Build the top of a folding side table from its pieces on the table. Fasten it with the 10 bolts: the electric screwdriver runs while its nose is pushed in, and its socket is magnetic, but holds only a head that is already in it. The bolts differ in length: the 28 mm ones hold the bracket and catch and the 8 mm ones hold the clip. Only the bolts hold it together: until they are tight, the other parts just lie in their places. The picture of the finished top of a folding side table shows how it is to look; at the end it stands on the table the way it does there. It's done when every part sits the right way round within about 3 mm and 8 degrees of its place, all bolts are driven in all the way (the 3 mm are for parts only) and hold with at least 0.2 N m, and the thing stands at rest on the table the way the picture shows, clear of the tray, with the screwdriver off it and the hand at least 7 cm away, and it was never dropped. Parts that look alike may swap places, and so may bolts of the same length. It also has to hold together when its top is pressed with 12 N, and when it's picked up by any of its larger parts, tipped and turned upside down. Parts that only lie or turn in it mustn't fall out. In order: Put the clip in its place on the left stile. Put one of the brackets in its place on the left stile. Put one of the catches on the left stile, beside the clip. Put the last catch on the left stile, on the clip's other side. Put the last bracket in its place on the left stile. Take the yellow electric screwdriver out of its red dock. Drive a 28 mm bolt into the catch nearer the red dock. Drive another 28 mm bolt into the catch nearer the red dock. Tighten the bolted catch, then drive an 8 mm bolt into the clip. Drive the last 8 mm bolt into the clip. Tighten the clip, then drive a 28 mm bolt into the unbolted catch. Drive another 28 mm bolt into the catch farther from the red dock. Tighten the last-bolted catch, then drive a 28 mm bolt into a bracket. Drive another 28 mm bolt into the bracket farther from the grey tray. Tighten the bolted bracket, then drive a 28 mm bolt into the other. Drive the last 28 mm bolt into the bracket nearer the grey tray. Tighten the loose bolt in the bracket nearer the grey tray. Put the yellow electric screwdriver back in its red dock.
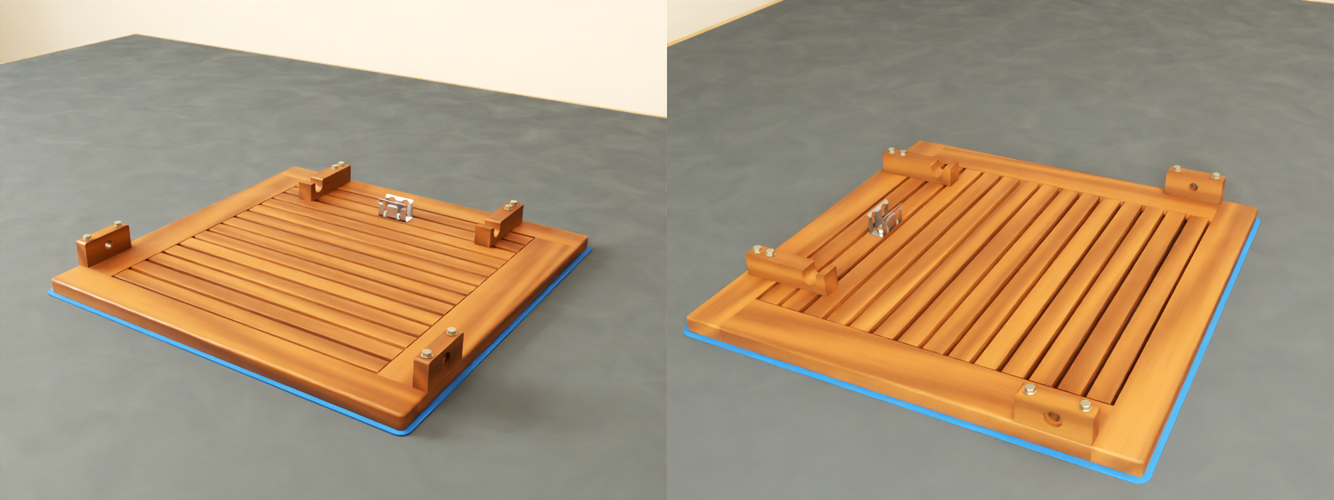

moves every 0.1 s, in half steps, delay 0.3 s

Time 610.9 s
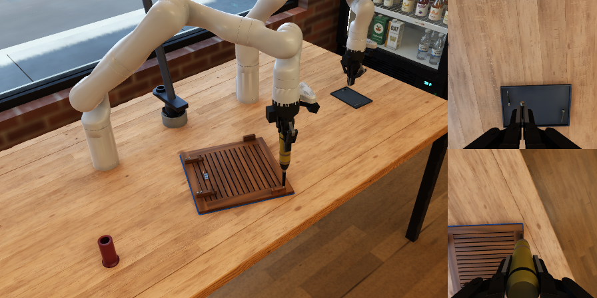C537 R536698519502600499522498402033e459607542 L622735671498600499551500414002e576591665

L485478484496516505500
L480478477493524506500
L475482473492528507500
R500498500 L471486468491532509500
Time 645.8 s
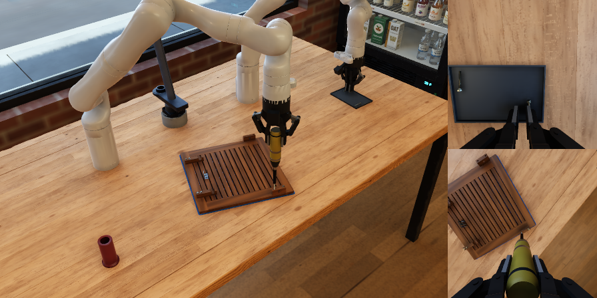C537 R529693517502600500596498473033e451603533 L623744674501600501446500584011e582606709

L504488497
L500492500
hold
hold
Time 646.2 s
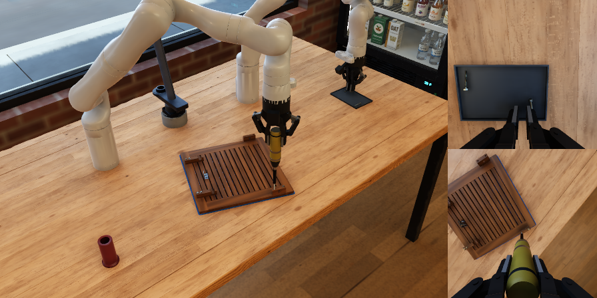C537 R529693517502600500596498473033e451603533 L624743673501600501446500584011e582606708

hold
hold
hold
hold
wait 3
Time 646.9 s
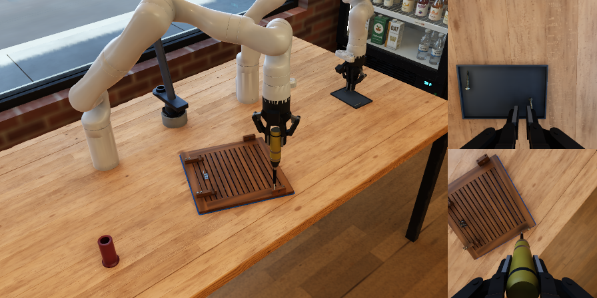C537 R529693517502600500596498473033e451603533 L624742673501600501446500584011e582605708

hold
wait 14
L500500500500498500500
R500502500 L498500504500494500500
R500508500 L494502508500490500500
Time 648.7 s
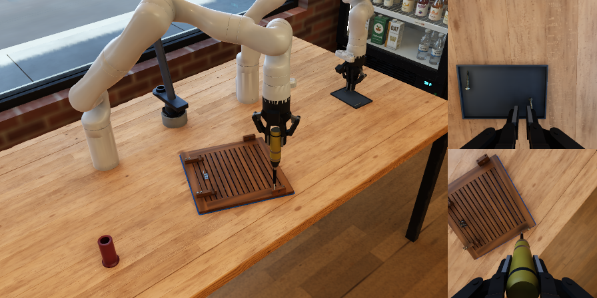C537 R529693517502600500596498473033e451603533 L624742673501600501446500584011e582605708

R500514500 L490502513500484500500
R499516502e500504491 L489504515500482500500
R499514502 L490506511500486500500
R500512500 L494508508500490500500
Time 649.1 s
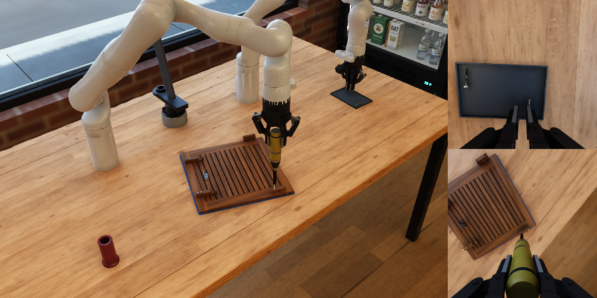C537 R529694517502600500596498473033e451603533 L624742674501600501443500582011e581605708

R498508499 L498510504
R500504500 L500510500
L500510500
L502506501
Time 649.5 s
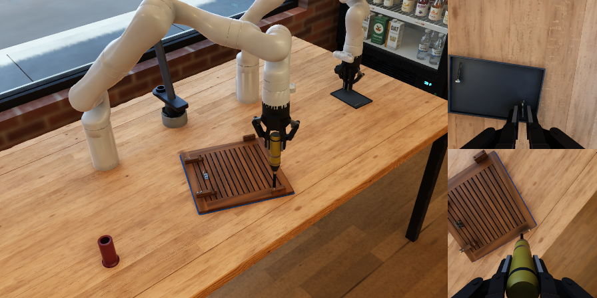C537 R529698517502600500596498473033e451604532 L622744676501600501434500575011e580604708

hold
L500502500
hold
hold
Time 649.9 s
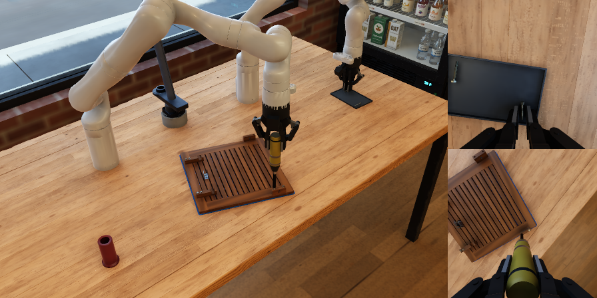C537 R529698517502600500596499473033e451604532 L622745676501600501434500575011e581605708

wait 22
L500502500500500500495
R498498499 L500504500500500500495
R497496501 L500504500500500500495
R498494499 L499496502
R500492500
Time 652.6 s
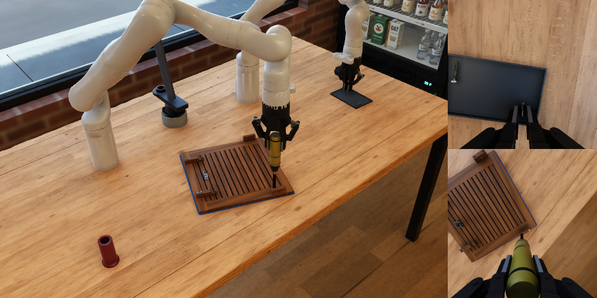C537 R529698517502600500596498473033e451604532 L622745676501600501434500575011e581605708

L500502500
R500496500
R500500500
R500502500 L498498499
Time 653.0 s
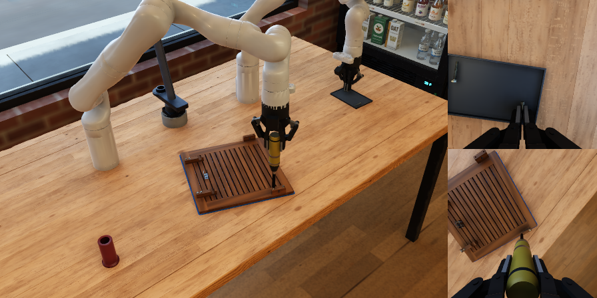C537 R529698517502600501596499473033e451603532 L622745676501600501434500575002e581605708

R500502500 L498494499
L500486500
L502476501
L502468501
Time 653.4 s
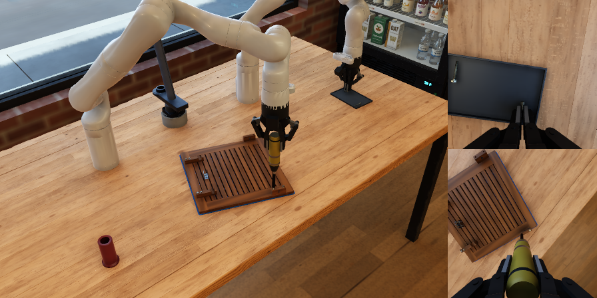C537 R529698517502600500596498473033e451603532 L622745676501600501434500575002e581605708

L501466498
L500468500
L501476498
L500484500
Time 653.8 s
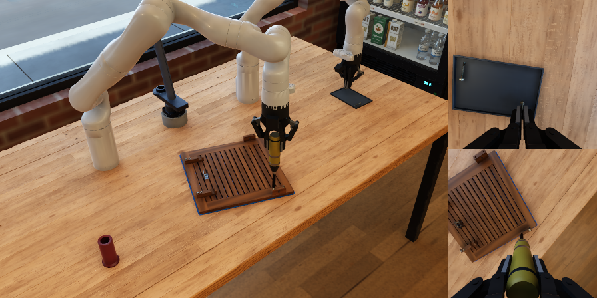C537 R529698517502600500596498473033e451603532 L622741676501600501434500575002e578602708

hold
L499498502
hold
hold
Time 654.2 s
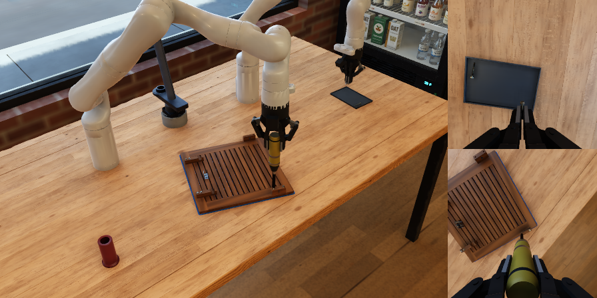C537 R529698517502600500596498473033e451603532 L622735676501600501434500575002e575600708

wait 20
R500498500 L499494497
R501496498 L496488494499500502500
R501494498 L486476482496500505500
L473470467491502509500
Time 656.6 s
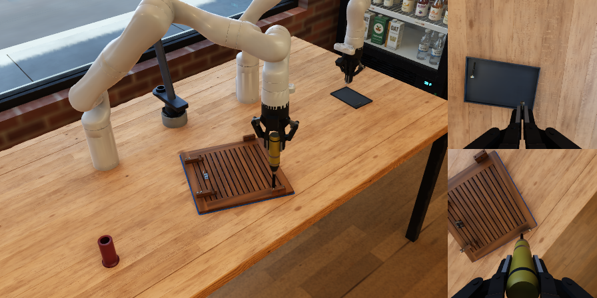C537 R529698517502600500596498473033e451603532 L622735676501600501434500575002e575600708

R503494499 L458470444489502515500
L446476428487502518500
R500500500 L438482417483502521500e512512508
R497502501 L434490415483502523500
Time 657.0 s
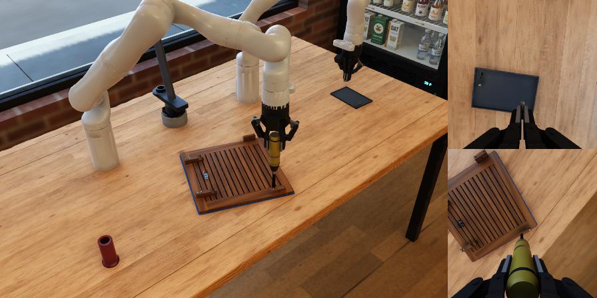C537 R529698517502600501596499473033e451604532 L618730671497600497435500576002e573598709

R497502501 L430496418482502525500
L430498418480502524500
R500500500 L430498420481502522500
L429500417481502522500
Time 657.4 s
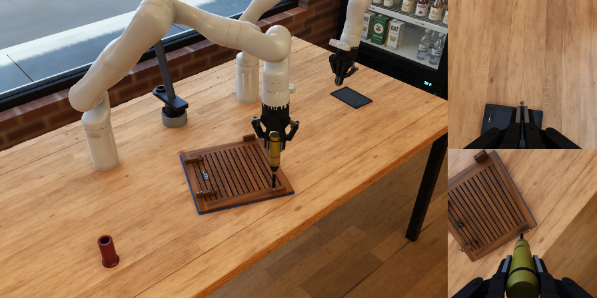C537 R529698517502600501596499473033e451604532 L607727657484598488435499576002e574599709

L428502419483502523500
L429504422480500524500
L429504422480500524500
L429502422480502524500
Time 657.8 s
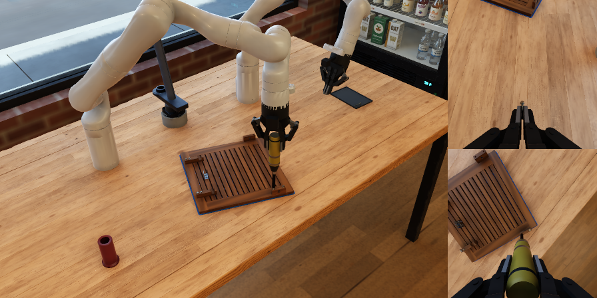C537 R529698517502600500596498473033e451603532 L590726637467591474437499577002e580604710

L432498419481502522500
L434496420481502522500
L438498417481500522500
L437500414481500522500
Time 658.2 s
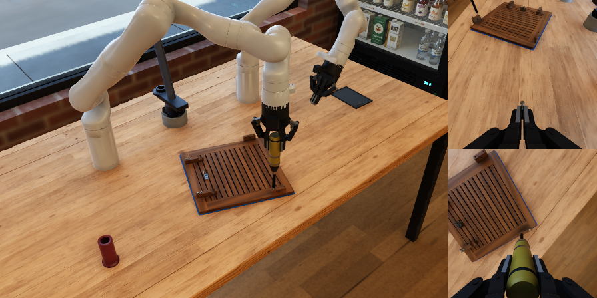C537 R529698517502600500596498473033e451603532 L575727621453580463438499578002e589614709

L437502414481500522500
L435502418481500522500
L440502425482500520500
L447500435483500516500
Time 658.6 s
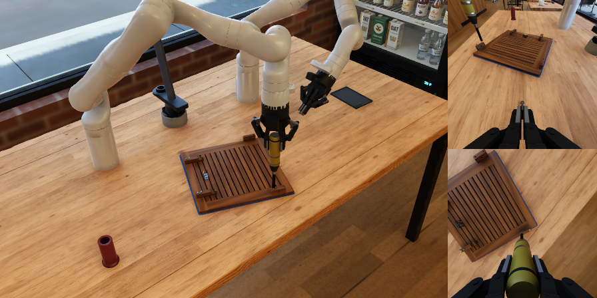C537 R529698517502600500596498473033e451603532 L561727603441566454439499579002e600627706

L459496452488500512500
L470492466492500507500
L483490481
L489490490
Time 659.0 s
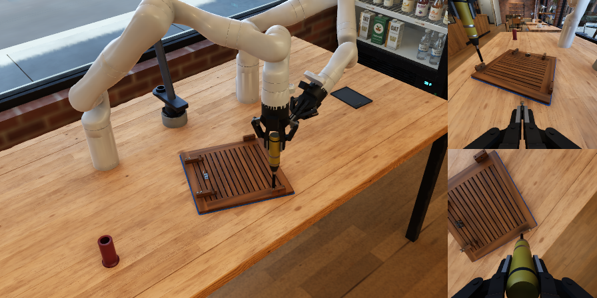C537 R529698517502600500596498473033e451603532 L549727588432552448439500579002e611644699

hold
L500498500499498502500
hold
hold
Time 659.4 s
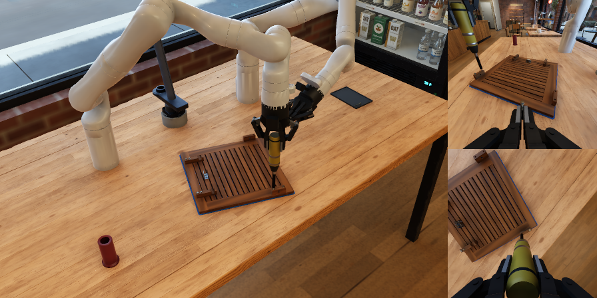C537 R529698517502600500596498473033e451603532 L545725585431549447439501579002e613648696

hold
hold
hold
hold
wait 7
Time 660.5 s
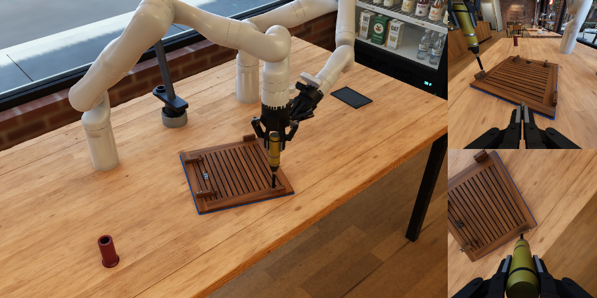C537 R529698517502600500596498473033e451603532 L545725585431549446439501579002e613648696

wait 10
R500498500
R500496500
R501494498
R501492498
R503494499
hold
R500502500
R500502500
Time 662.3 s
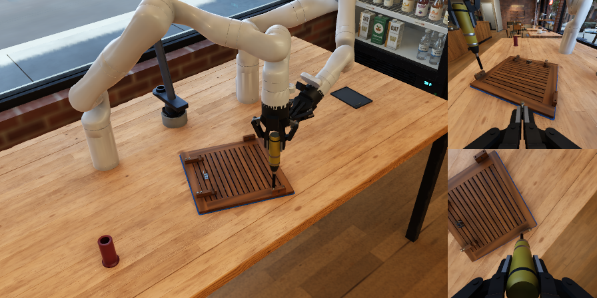C537 R529698517502600501596498473033e451603532 L545725585431549446439501579002e613648696

R500502500
hold
hold
hold
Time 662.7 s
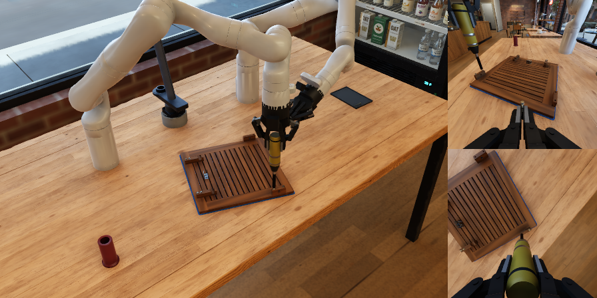C537 R529698517502600500596499473033e451604532 L545725585431549446439501579002e613648696

hold
R500500500
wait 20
R502498501
R502496501
hold
R500494500
hold
hold
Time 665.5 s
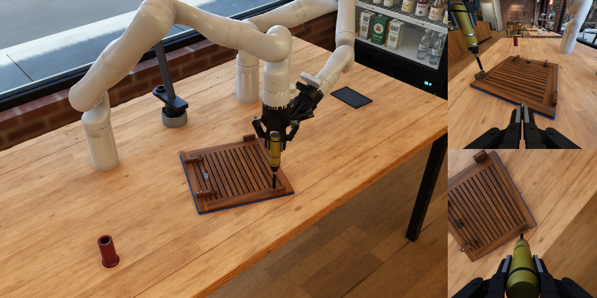C537 R529698517501600501596499473033e452604532 L545725585431549446439501579002e613648696

R499500502
R499502502
R497502501
hold
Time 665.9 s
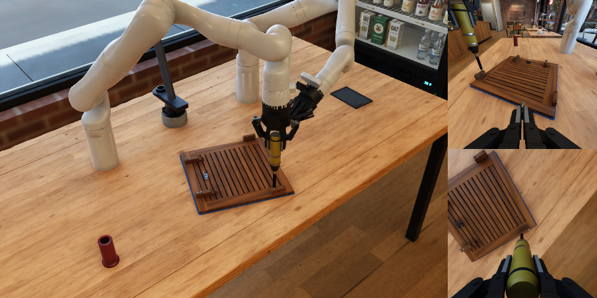C537 R529698517502600500596498473033e451604532 L545725585431549446439501579002e613648696

hold
R500502500
hold
hold
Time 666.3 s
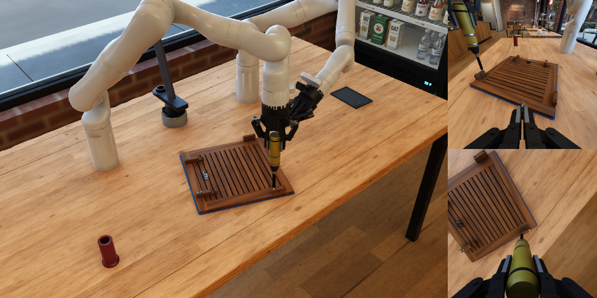C537 R529698517502600500596498473033e451603532 L545725585431549446439501579002e613648696

hold
hold
hold
hold
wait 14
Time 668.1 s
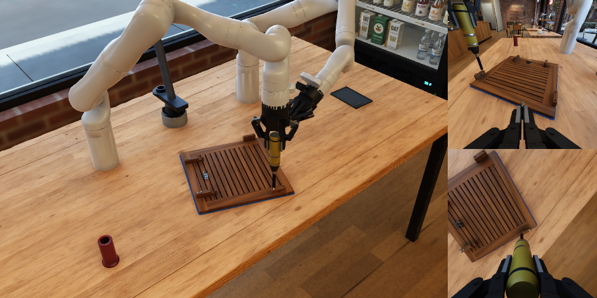C537 R529698517502600500596498473033e451603532 L545725585431549446439501579002e613648696

hold
R500498500
R501496498
R501494498
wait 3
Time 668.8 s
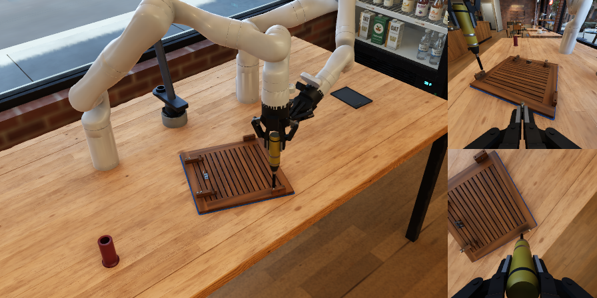C537 R529698517502600500596499473033e451603532 L545725585431549446439501579002e613648696

R500498500
R500500500
R500502500
hold
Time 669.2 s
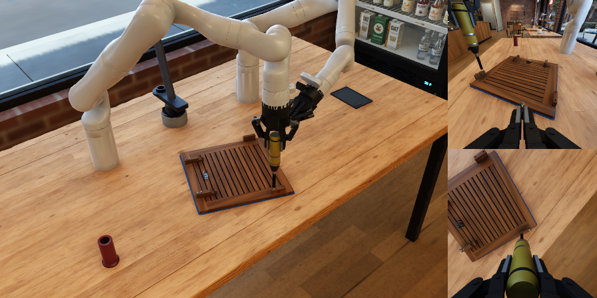C537 R529698517502600501596499473033e451604532 L545725585431549446439501579002e613648696

hold
hold
hold
hold
